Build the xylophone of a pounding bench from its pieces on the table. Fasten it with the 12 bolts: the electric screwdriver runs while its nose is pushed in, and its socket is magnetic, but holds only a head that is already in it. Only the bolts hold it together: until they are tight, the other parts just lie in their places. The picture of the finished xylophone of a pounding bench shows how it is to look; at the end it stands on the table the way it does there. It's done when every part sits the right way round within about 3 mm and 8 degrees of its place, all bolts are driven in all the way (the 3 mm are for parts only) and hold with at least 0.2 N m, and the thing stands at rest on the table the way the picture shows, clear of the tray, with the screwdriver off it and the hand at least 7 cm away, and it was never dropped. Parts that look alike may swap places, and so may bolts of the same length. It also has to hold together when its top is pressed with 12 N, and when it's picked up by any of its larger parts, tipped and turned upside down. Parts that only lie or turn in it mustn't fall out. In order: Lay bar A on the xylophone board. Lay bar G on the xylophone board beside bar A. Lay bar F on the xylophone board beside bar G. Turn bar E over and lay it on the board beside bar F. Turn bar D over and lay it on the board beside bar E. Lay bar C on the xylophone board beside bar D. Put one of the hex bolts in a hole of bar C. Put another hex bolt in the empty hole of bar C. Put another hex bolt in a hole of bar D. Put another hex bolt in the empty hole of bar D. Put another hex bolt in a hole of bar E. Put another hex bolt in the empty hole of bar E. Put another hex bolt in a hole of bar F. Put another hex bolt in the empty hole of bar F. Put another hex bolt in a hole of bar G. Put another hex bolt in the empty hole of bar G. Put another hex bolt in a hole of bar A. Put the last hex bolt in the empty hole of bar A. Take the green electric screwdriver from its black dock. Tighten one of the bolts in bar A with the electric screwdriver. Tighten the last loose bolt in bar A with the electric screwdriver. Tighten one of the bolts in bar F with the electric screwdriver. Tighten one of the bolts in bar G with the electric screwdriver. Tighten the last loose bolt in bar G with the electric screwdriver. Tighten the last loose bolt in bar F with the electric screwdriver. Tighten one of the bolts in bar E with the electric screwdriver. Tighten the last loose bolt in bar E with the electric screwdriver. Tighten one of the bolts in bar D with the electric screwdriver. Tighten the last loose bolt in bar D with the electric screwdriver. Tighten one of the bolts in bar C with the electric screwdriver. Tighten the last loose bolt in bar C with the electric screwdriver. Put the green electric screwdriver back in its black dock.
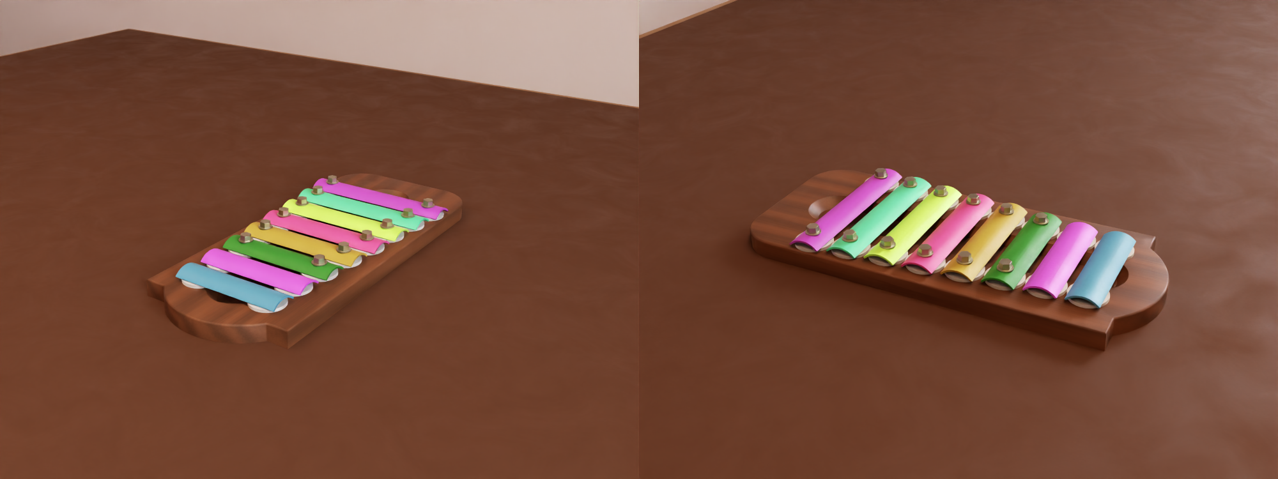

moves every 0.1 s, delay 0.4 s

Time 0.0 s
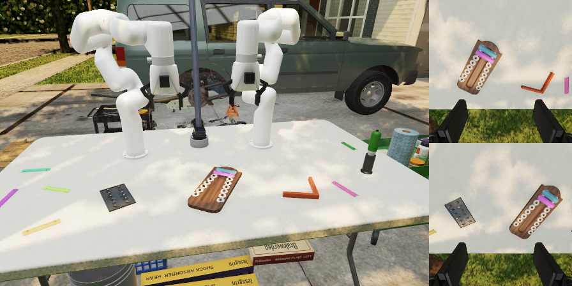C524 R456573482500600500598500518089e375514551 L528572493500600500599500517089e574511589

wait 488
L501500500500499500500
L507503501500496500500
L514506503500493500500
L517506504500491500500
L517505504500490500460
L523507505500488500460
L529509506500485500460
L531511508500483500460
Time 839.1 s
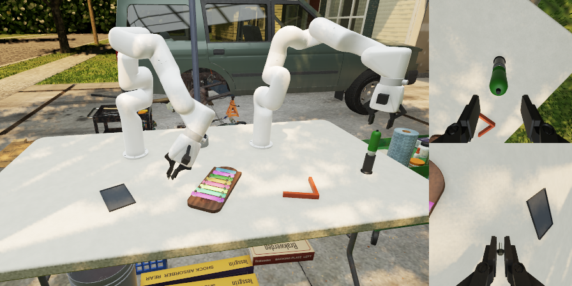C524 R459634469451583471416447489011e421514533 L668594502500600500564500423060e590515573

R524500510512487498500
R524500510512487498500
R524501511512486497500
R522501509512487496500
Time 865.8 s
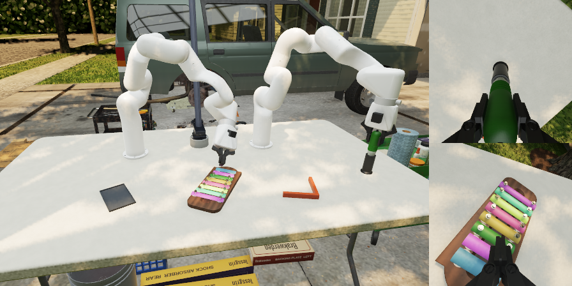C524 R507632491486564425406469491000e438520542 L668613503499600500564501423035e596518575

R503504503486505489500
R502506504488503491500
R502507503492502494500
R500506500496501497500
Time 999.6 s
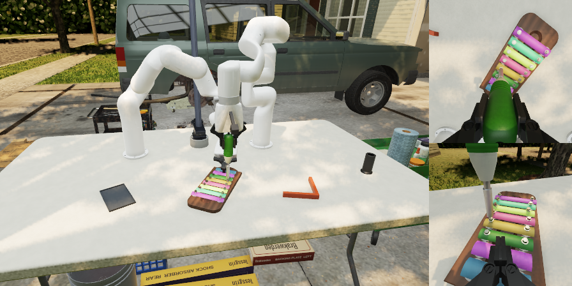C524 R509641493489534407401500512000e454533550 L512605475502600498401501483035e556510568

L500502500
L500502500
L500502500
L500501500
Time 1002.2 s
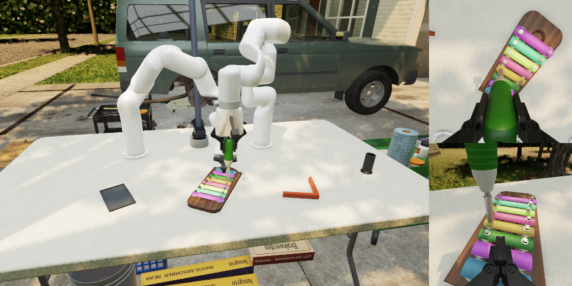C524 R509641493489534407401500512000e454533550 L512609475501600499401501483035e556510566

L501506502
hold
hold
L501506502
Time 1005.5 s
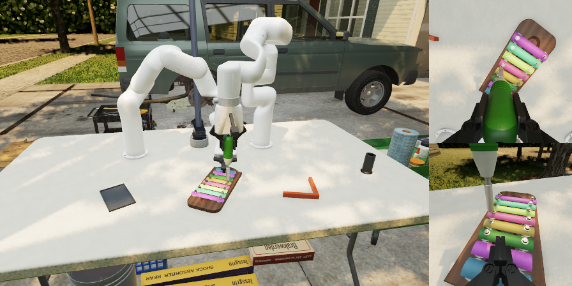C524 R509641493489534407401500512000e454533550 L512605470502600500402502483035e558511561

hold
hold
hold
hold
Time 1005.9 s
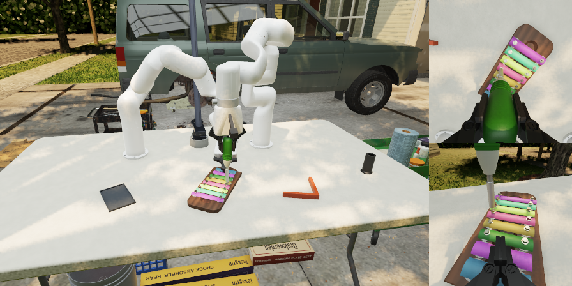C524 R509641493489534407401500512000e454533550 L511605467502600499401502483035e558512558

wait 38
L500500500
L500502501
L500504501
L500504500
L500502500
L500501501
L500501501
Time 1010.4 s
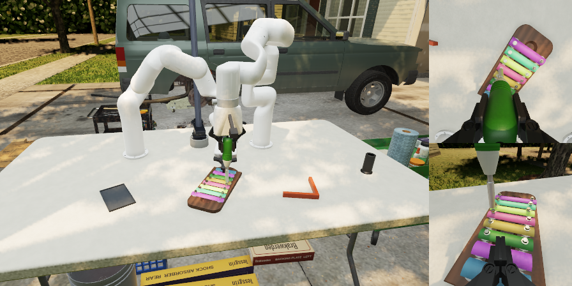C524 R509641493489534407401500512000e454533550 L511605467502600499401501483035e558512558

L500501500
L500502499
L500503500
L500504501
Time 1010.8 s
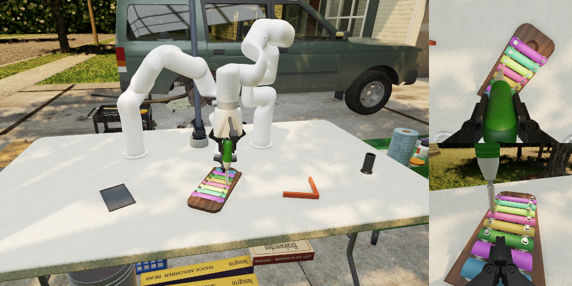C524 R509641493489534407401500512000e454533550 L511607468502600499401501483035e559512558

L500505501
L501505501
hold
hold
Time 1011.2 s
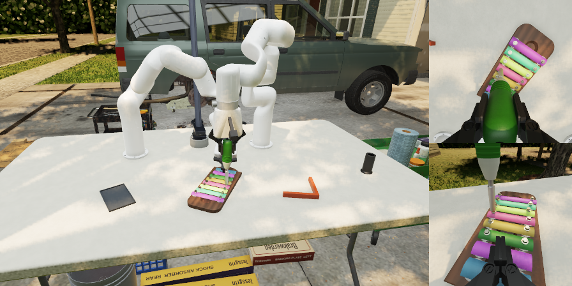C524 R509641493489534407401500512000e454533550 L511607467501600499401501483035e559512558

hold
hold
hold
hold
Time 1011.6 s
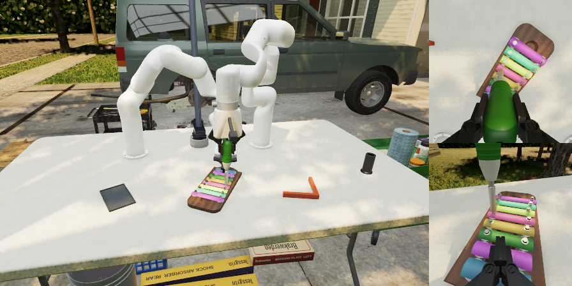C524 R509641493489534407401500512000e454533550 L511607467501600499401501483035e559512558

hold
L501503501
L500504501
L500504501
L500504501
L501505502
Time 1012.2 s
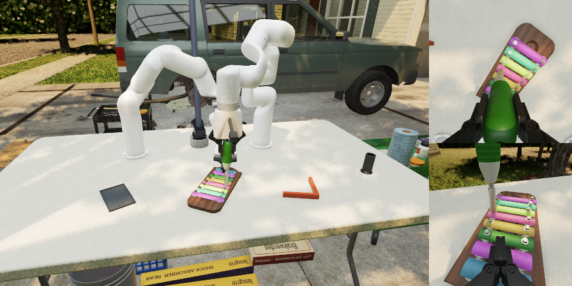C524 R509641493489534407401500512000e454533550 L511608468501600499401501483035e559512558

L501505502500500500500
L501505502
hold
L500505501
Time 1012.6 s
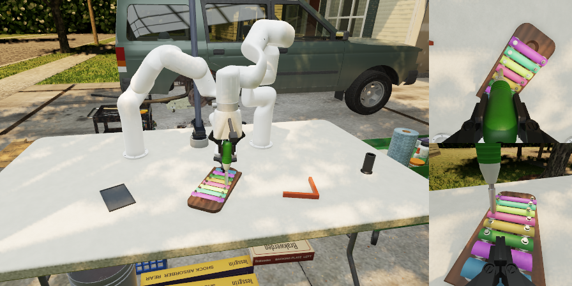C524 R509641493489534407401500512000e454533550 L510608468501600499401501483035e559512557

L500505501
L501505501
L501505501
hold
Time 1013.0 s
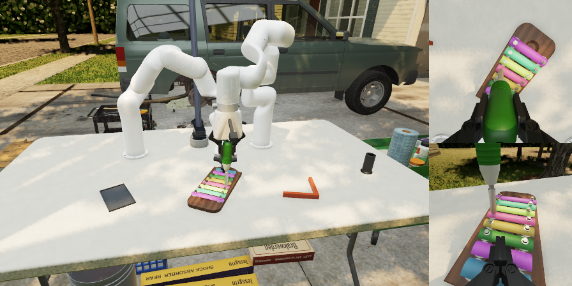C524 R509641493489534407401500512000e454533550 L511609468501600499402501483035e559512558

L500505501
hold
L501505501
L501505501
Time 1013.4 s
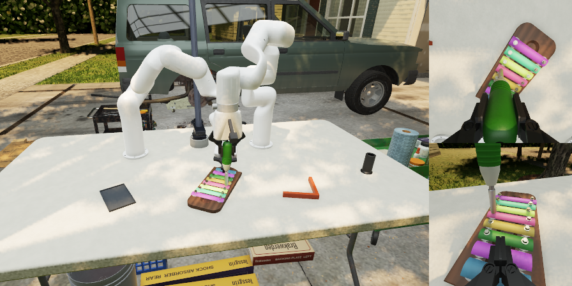C524 R509641493489534407401500512000e454533550 L511609468501600499402501483035e559512557

hold
L500505501
L500506502
hold
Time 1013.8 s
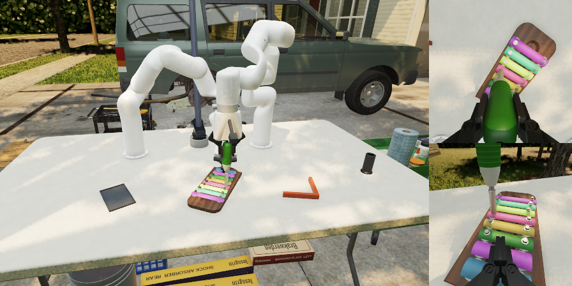C524 R509641493489534407401500512000e454533550 L511609468501600499401501483035e559512557

L501505501
hold
L501505501
hold
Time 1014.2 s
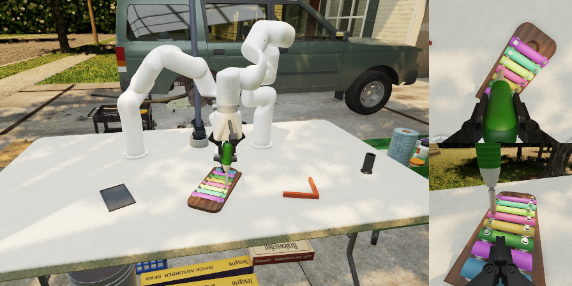C524 R509641493489534407401500512000e454533550 L511610468501600499402501483035e559512557

L500506502
hold
hold
hold
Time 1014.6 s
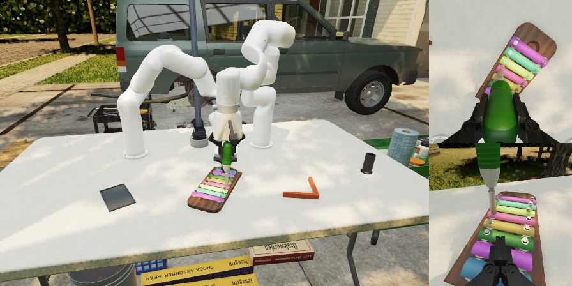C524 R509641493489534407401500512000e454533550 L511610468501600499402501482035e559512557

hold
Le494500501
hold
hold
hold
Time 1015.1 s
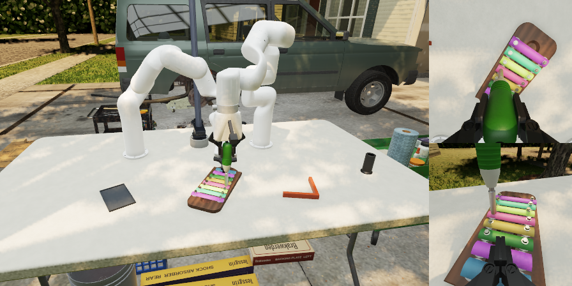C524 R509641493489534407401500512000e454533550 L511610468501600499402501483035e559512557

hold
hold
hold
hold
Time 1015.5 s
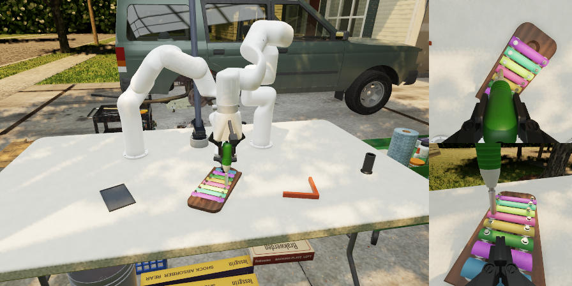C524 R509641493489534407401500512000e454533550 L511610468501600499402501483035e557512558

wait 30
L501501501
L501496501
L501492502
L501487502
L503485496
L504489487
L506495480
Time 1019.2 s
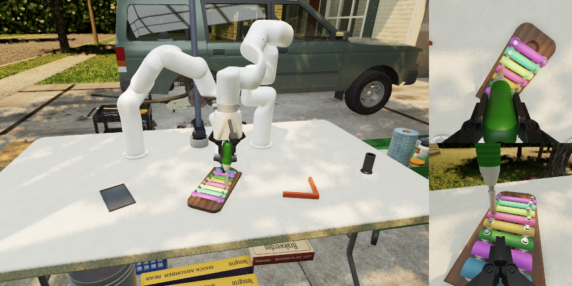C524 R509641493489534407401500512000e454533550 L511609468501600499401501483035e557512558

L506499476
L505504481
L502509491
L499510497
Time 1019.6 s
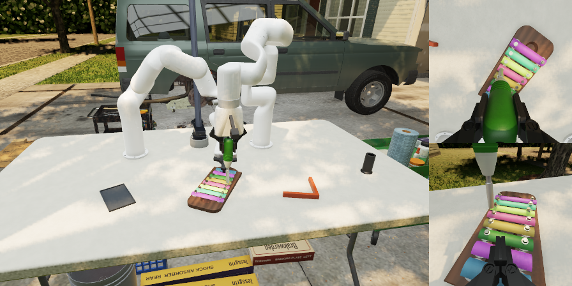C524 R509641493489534407401500512000e454533550 L512605466501600499401501483035e558512558

L500509499
L501505500
hold
hold
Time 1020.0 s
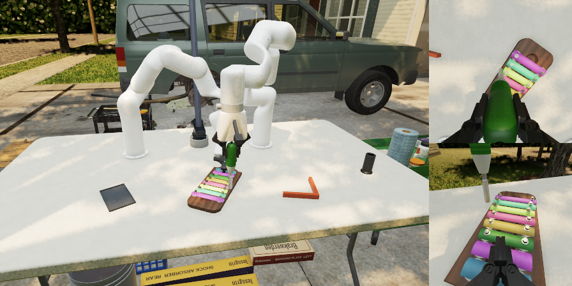C524 R509641493489534407401500512000e454533550 L514607458501600499401501483035e559514551

hold
hold
hold
hold
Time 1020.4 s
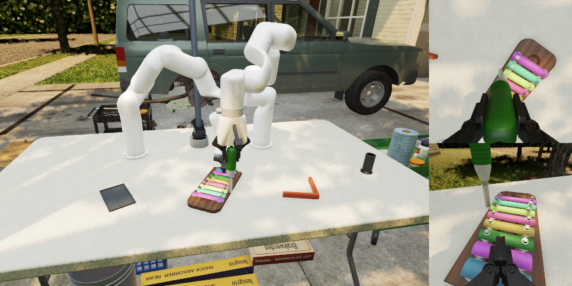C524 R509641493489534407401500512000e454533550 L514610458501600499401501483035e559514550

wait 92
L499499500
L498500500
L498500500
hold
hold
hold
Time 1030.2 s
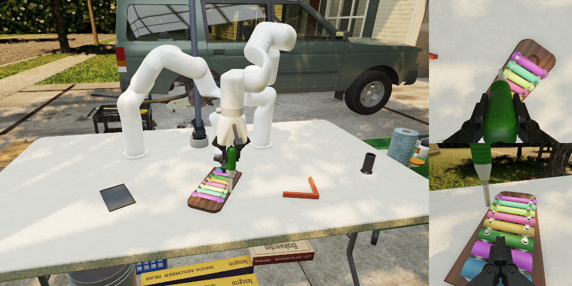C524 R509641493489534407401500512000e454533550 L514610458501600499402501483035e559514550

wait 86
L499500501
hold
hold
hold
hold
hold
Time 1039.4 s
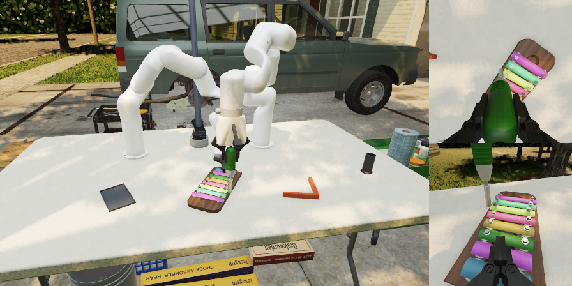C524 R509641493489534407401500512000e454533550 L513610458501600499402501483035e559514550

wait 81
L500498500
hold
hold
hold
hold
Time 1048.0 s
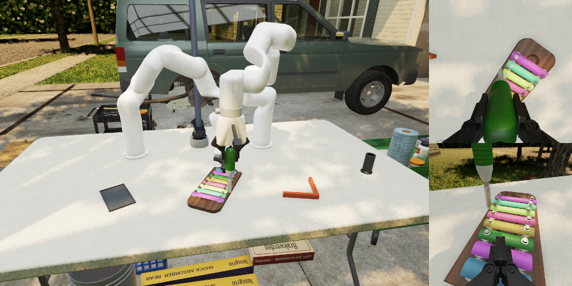C524 R509641493489534407401500512000e454533550 L513610459501600499401501483035e558514550

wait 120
L499499501
hold
L499499501
L499499501501500500500
hold
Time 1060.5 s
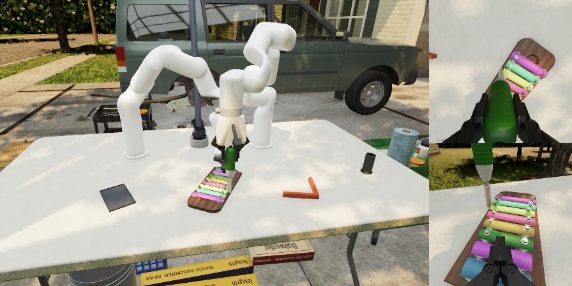C524 R509641493489534407401500512000e454533550 L513610459501600499402501483035e558514550

hold
hold
hold
hold
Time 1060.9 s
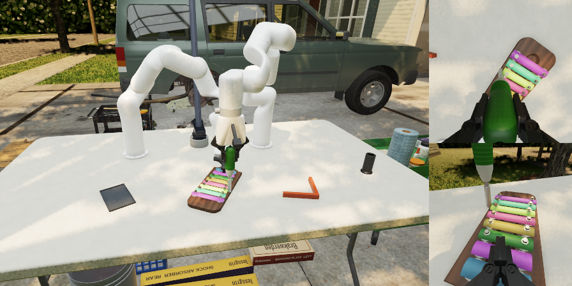C524 R509641493489534407401500512000e454533550 L513610459502600499402502483035e558514550

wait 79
L500498499
L501494499
L502490499
L501487500
L498487501
L492491503
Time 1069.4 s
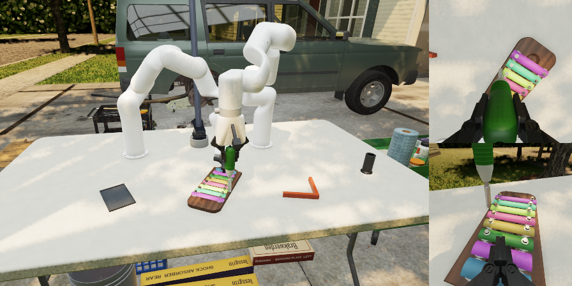C524 R509641493489534407401500512000e454533550 L513610459502600500402502483035e558515550

L489496504
L489498503
L493498501
L496499501
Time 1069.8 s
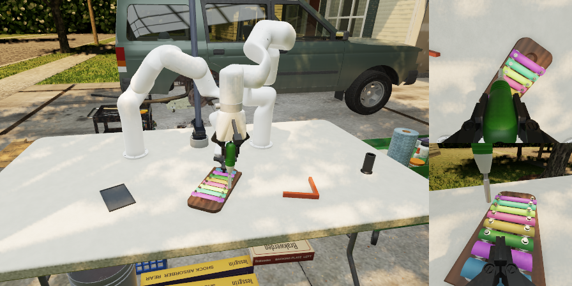C524 R509641493489534407401500512000e454533550 L513605459501600500402501483035e558514552

hold
hold
hold
hold
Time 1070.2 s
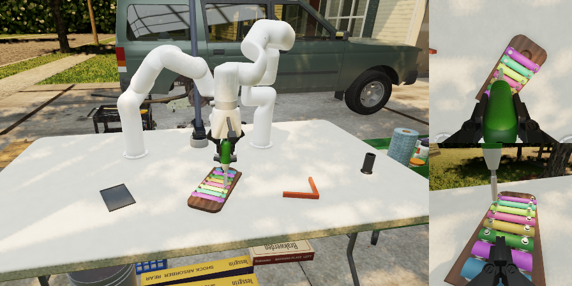C524 R509641493489534407401500512000e454533550 L509604460502600500402501483035e558514551

hold
hold
hold
hold
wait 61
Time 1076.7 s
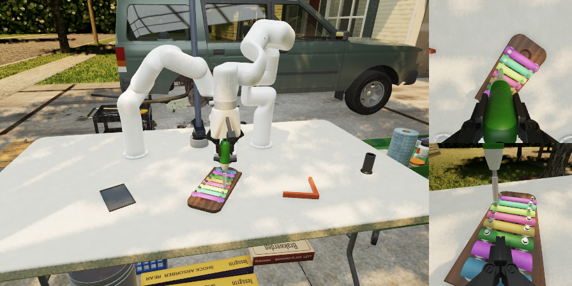C524 R509641493489534407401500512000e454533550 L508604460501600500402501483035e557514551

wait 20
L500500500
L500503500
L500505501
L500504500
L500502499499500500500
L501502500
hold
L500502500
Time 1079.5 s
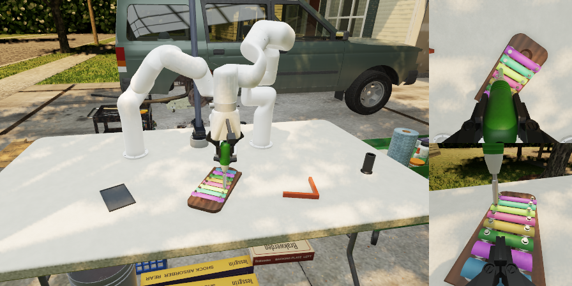C524 R509641493489534407401500512000e454533550 L508606461501600500402501483035e557514551

L500502500
L500503501
L500504502
hold
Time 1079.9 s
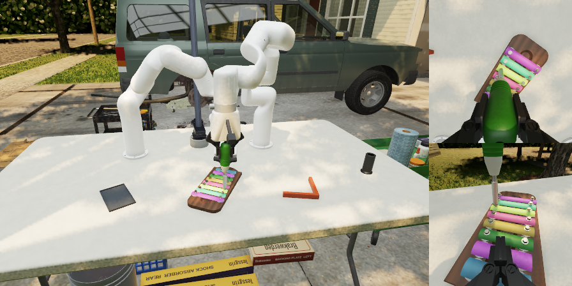C524 R509641493489534407401500512000e454533550 L509607460502600499402501483035e557514551

L499504501
hold
L500504501
hold
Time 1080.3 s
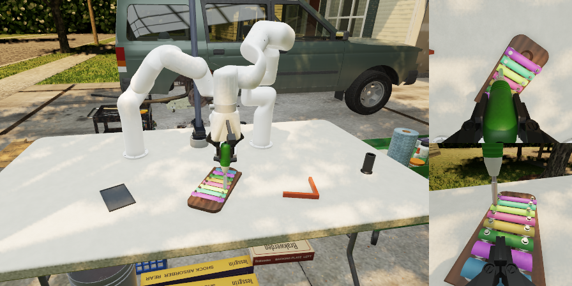C524 R509641493489534407401500512000e454533550 L509607461502600499402502483035e557514551

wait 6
L499505502
L499506502
hold
L500506502
hold
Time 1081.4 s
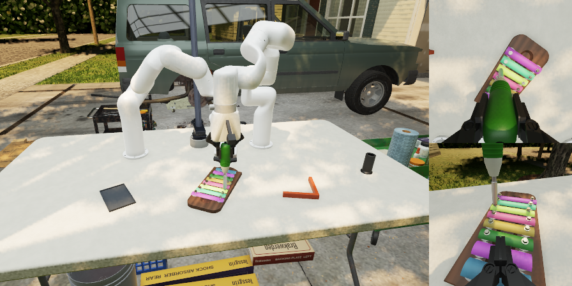C524 R509641493489534407401500512000e454533550 L509607460502600499402502483035e557514551

L500506502
L500506502
hold
hold
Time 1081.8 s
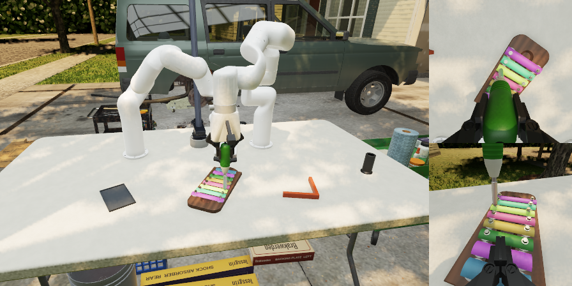C524 R509641493489534407401500512000e454533550 L509608461502600499402502483035e557514551

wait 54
L500503502
L500499502
L501495501
L503492500
L509491497
L515495493
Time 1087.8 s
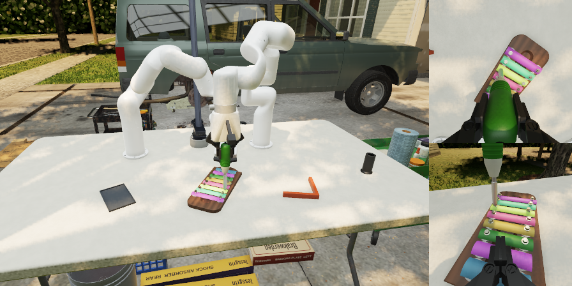C524 R509641493489534407401500512000e454533550 L509607461502600498402502483035e557514551

L514504494
L505510498
L500510500
L500509499
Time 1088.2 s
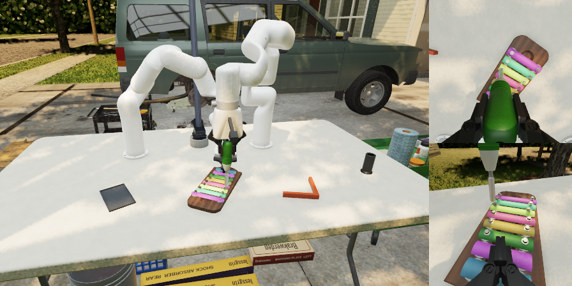C524 R509641493489534407401500512000e454533550 L511605460502600499401501483035e558514552

L500505498
hold
hold
hold
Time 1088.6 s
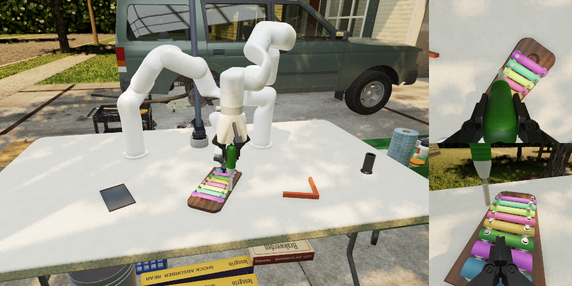C524 R509641493489534407401500512000e454533550 L514609459502600499402501483035e558514551

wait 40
L499499500
L498499500
L497500500
L497500501
hold
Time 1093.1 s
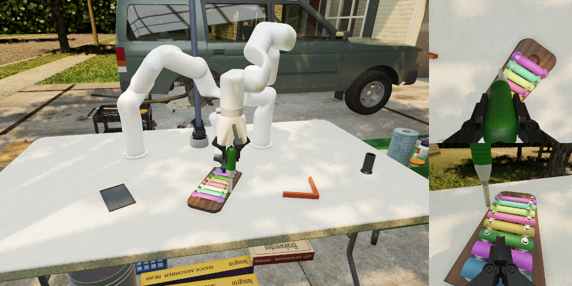C524 R509641493489534407401500512000e454533550 L514610458501600499402501483035e558514550

hold
hold
hold
hold
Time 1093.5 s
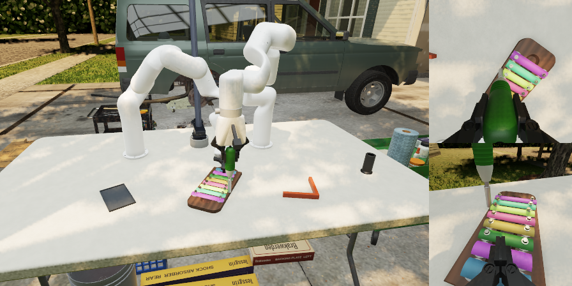C524 R509641493489534407401500512000e454533550 L513610459502600499402501483035e558515550

hold
hold
hold
hold
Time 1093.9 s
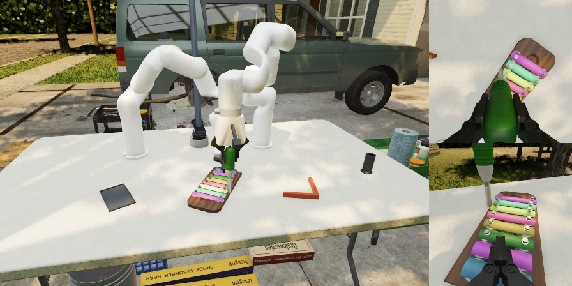C524 R509641493489534407401500512000e454533550 L513610459502600499402502483035e558514550

hold
hold
hold
hold
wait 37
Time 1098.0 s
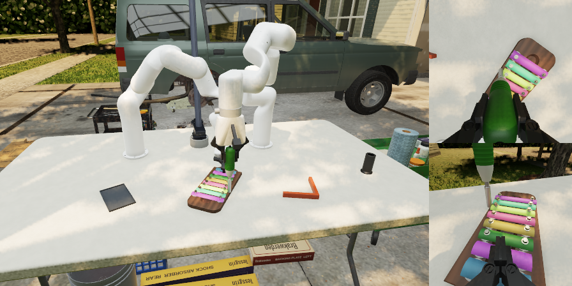C524 R509641493489534407401500512000e454533550 L513610459502600499402502483035e558514550

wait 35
L499498500
L499498501
hold
hold
hold
hold
hold
L499499500501500501500
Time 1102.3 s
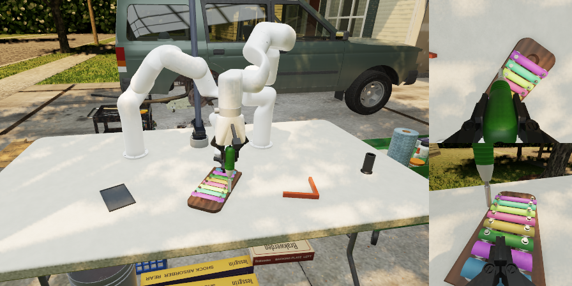C524 R509641493489534407401500512000e454533550 L513610459502600499402502483035e558514550

hold
hold
hold
hold
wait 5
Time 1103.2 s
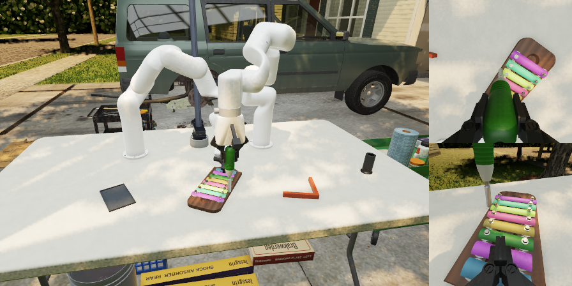C524 R509641493489534407401500512000e454533550 L513610459502600499402502483035e558515550

hold
hold
hold
hold
hold
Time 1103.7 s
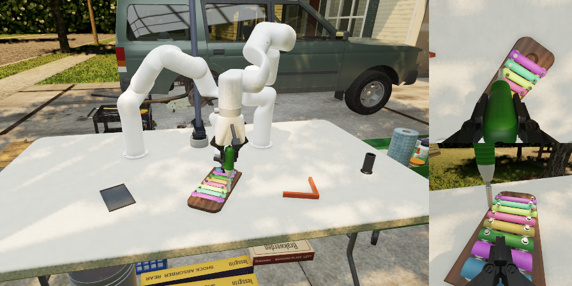C524 R509641493489534407401500512000e454533550 L512610459501600500402501483035e558515550

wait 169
L501497499
L503495498499500499500
L503489498
L501484500
L494485502
L486492505
L476498510
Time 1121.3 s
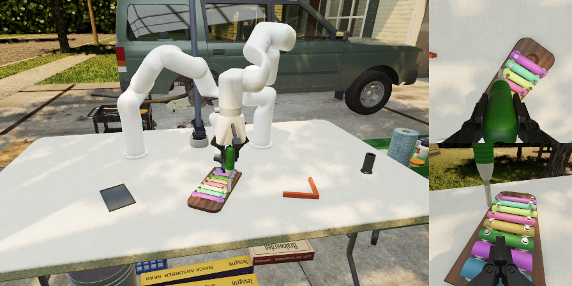C524 R509641493489534407401500512000e454533550 L513609458502600499402502483035e558514550

L469499512
L464499514
L463500516
L465499514
